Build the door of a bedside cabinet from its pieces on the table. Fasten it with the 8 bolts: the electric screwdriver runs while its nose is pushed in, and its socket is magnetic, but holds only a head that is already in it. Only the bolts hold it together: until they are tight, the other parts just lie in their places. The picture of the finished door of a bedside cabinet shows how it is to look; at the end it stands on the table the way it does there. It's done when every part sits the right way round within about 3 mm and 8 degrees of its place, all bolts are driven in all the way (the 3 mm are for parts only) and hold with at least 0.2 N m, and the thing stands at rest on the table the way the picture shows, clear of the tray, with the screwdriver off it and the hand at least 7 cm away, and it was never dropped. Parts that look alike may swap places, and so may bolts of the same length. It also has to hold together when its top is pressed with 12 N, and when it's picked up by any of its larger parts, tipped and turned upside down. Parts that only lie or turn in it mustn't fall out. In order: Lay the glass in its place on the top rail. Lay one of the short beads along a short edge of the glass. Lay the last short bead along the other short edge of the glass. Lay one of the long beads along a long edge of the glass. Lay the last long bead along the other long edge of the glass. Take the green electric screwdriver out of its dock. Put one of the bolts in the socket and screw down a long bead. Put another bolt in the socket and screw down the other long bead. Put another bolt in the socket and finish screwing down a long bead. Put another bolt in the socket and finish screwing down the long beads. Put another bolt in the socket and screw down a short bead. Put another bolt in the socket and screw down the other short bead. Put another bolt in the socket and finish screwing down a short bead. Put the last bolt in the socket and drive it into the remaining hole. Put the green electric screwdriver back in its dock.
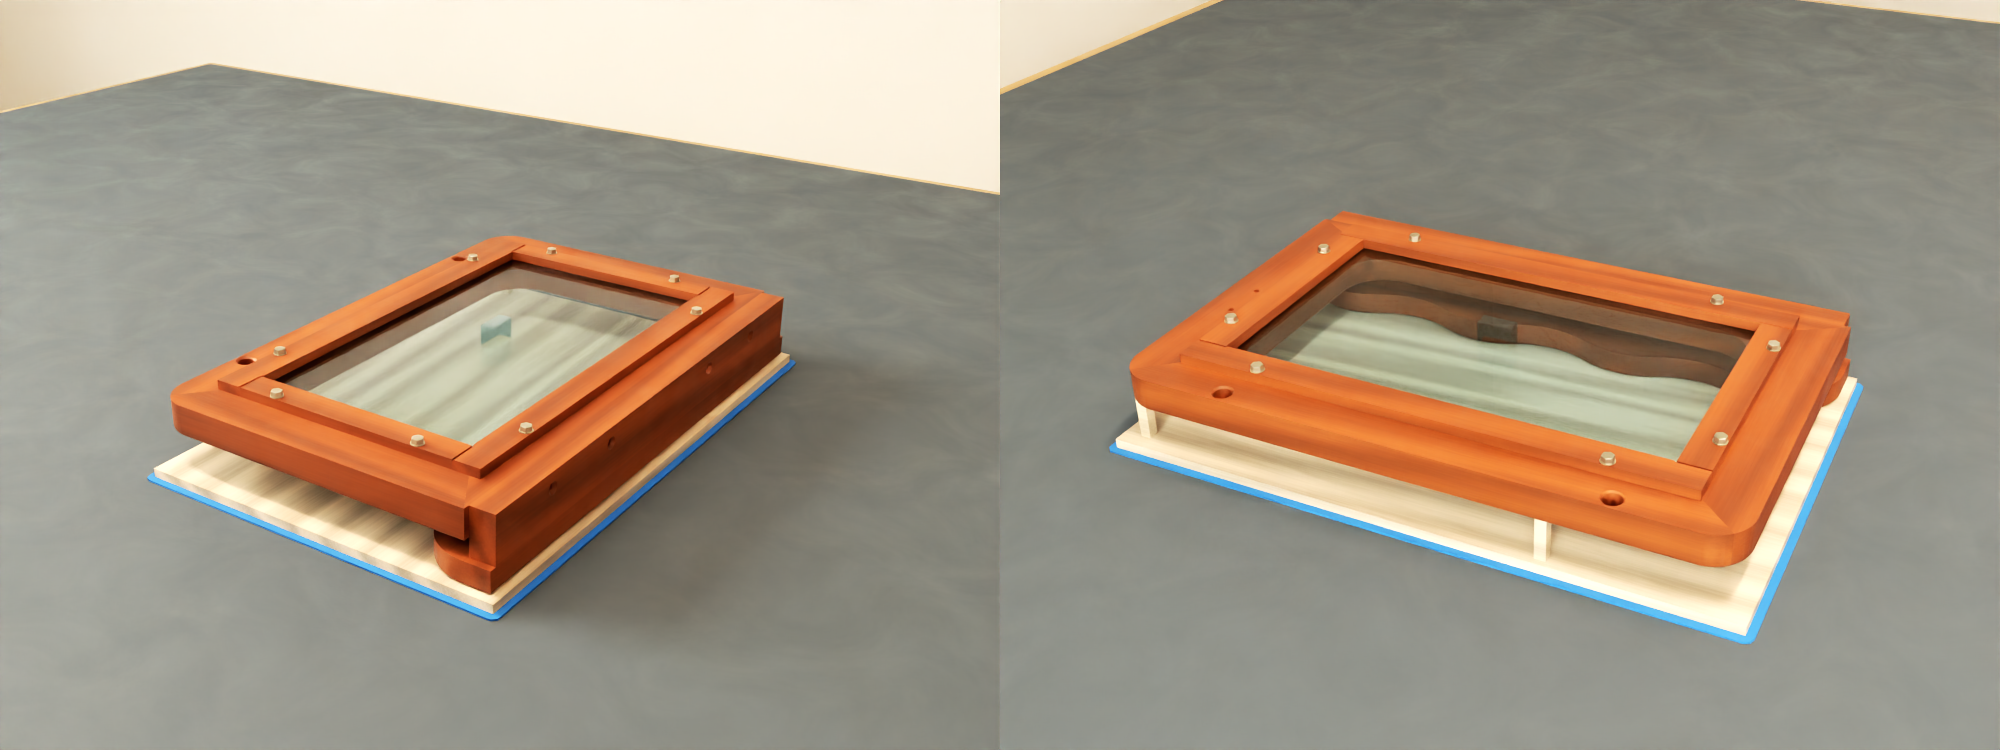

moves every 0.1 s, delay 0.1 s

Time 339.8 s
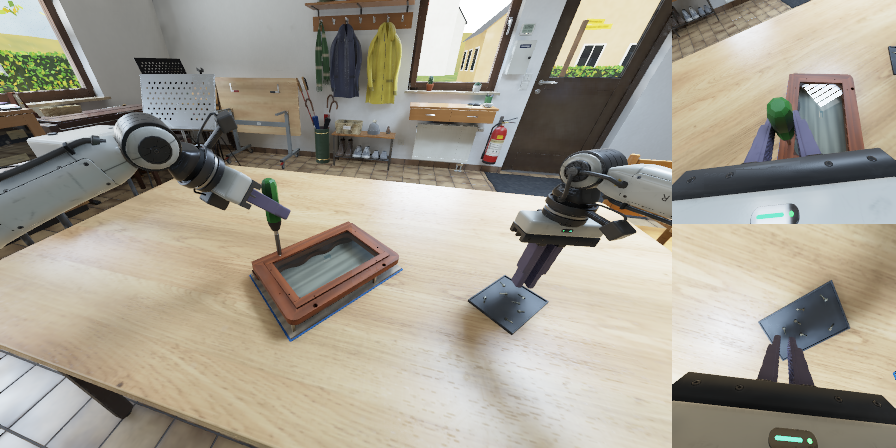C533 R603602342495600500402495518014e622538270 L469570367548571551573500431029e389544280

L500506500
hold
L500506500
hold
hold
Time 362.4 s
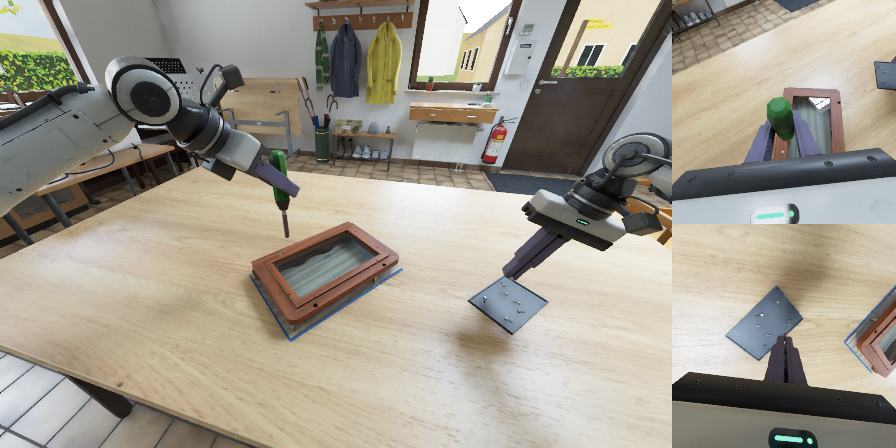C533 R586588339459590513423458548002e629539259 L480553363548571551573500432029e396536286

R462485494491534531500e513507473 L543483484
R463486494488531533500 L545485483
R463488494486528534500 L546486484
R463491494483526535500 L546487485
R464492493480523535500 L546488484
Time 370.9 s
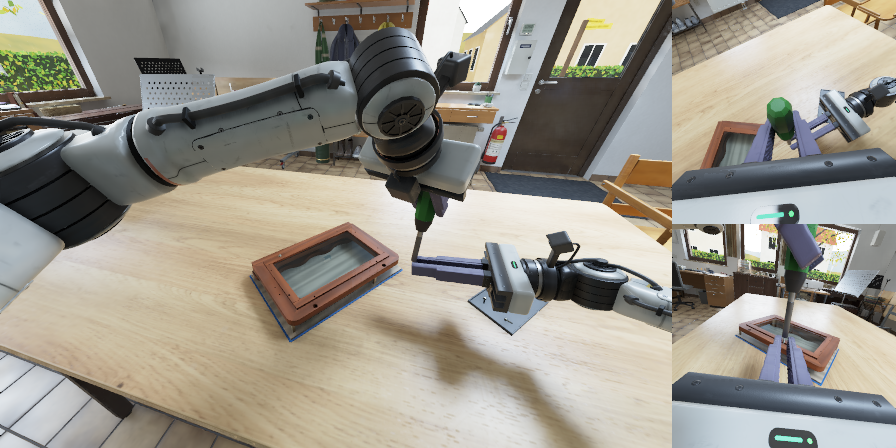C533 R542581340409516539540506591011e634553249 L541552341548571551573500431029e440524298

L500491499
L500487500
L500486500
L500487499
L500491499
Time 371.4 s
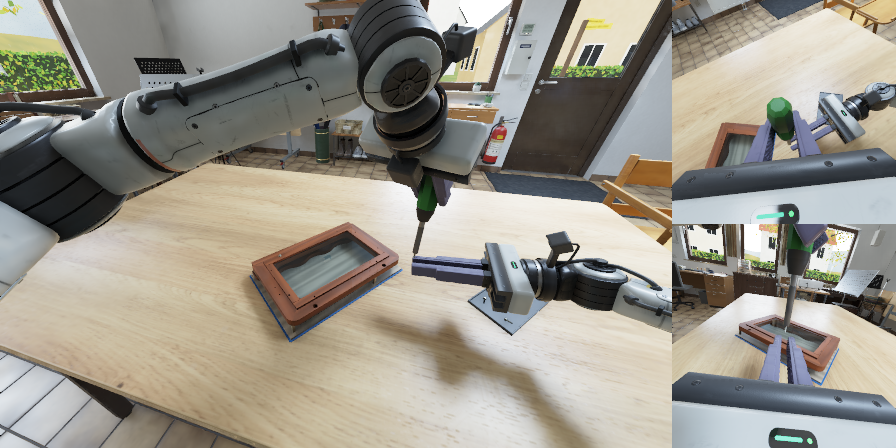C533 R542581340409516539540506591011e633553249 L541546341548571551573500431029e441521297

L501494500
hold
hold
hold
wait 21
R503500499 L498500501
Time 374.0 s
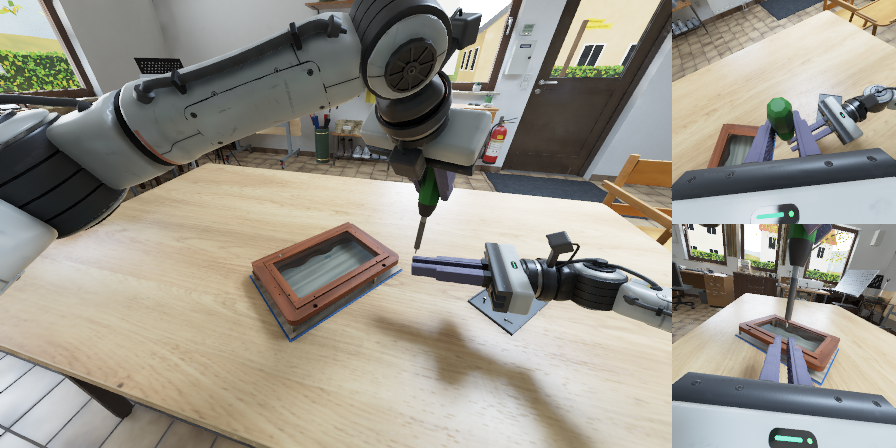C533 R542581340409516539540506591011e634553249 L541545341548571551573500431029e441521297

R509498496 L495502506
R518497494497501499500 L490505514
R529496493490503498500 L484511524
R533496494481505497500 L481516530
R526498499471508496500 L481519529
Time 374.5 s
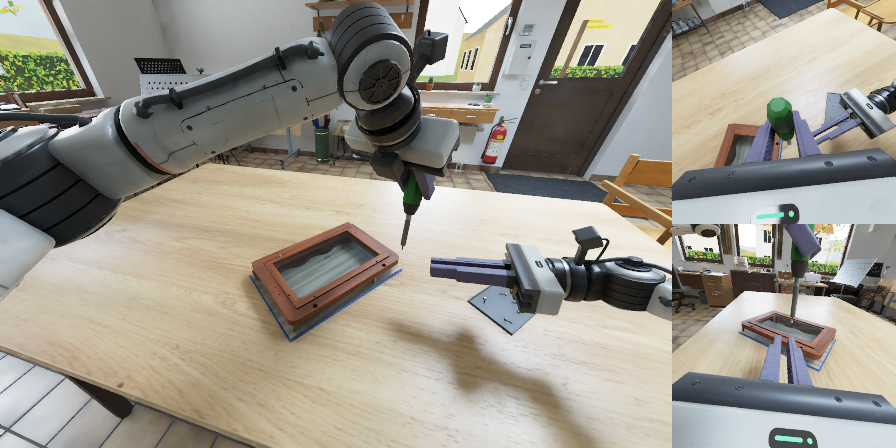C533 R554580337412525540545519588011e636548241 L535550351548571551573500431029e436526298

R520501503465510495500 L482520526e487513501
R519503504463513494500 L485521521
R520505504462517493500 L490520515
R521506505462521493500e497485511 L494517509
R522508505462524492500 L497515503
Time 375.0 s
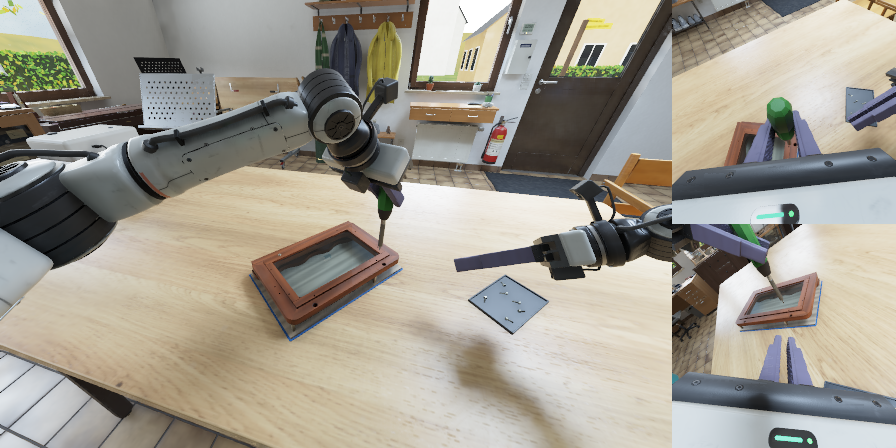C533 R566584339427560533568560541011e636542244 L528562362548571551573500431029e431533299

R523510504463527491500 L500510499
R524511504465530490500
R524511504468532489500e490483520
R524512504470534488500
R525512505473537486500
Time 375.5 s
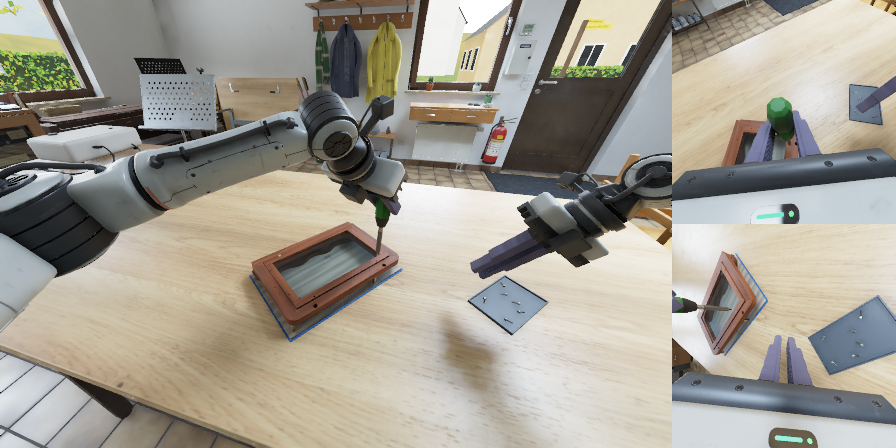C533 R581589339457588518578547458011e631533254 L528563362548571551573500431029e431534299

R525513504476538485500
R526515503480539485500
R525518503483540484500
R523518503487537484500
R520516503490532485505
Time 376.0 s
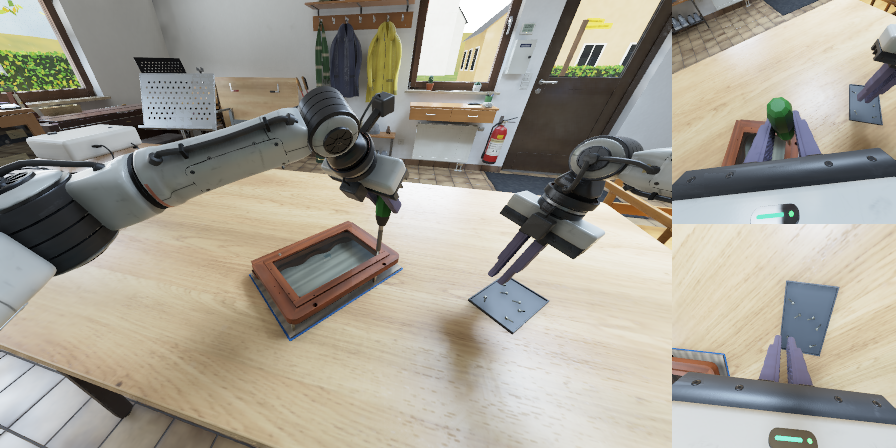C533 R593596338492600501531504405011e623526266 L528563362548571551573500431029e431533299

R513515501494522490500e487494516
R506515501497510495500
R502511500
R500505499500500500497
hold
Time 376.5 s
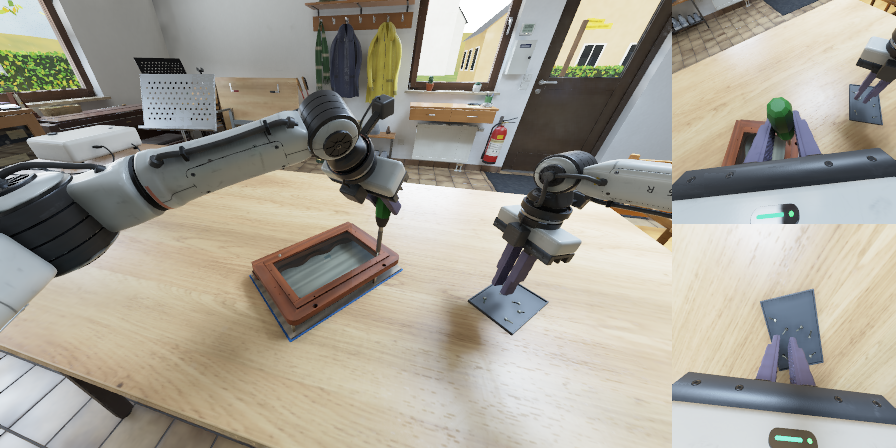C533 R596603338501600495510495401016e619526271 L528564362548571551573500431029e431534299

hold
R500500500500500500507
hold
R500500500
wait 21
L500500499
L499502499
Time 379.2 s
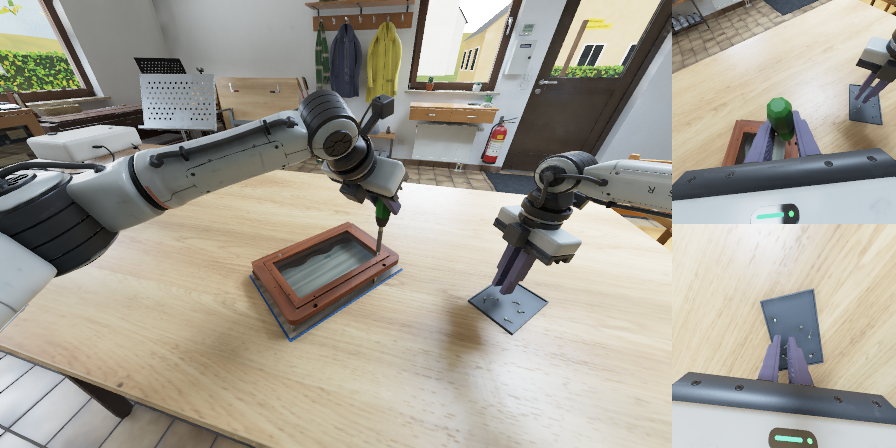C533 R596603338501600495510495401013e619526271 L528564362548571551573500431029e431534299

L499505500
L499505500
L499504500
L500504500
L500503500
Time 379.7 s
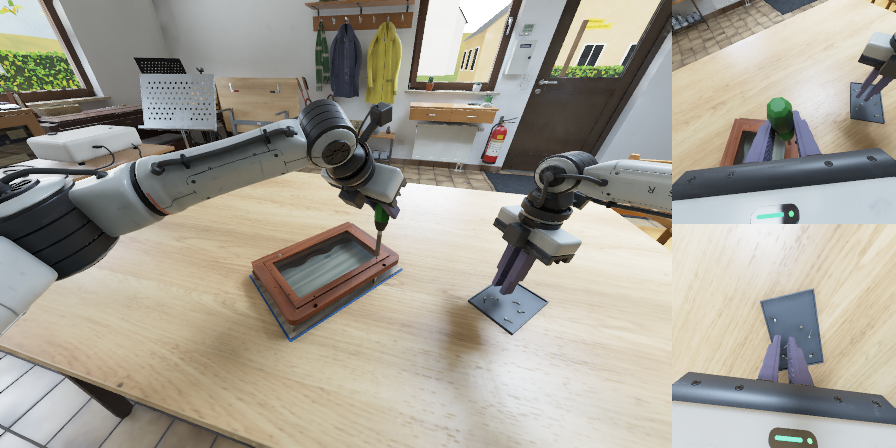C533 R596603338501600495510495401013e619526271 L528567362548571551573500431029e430536299

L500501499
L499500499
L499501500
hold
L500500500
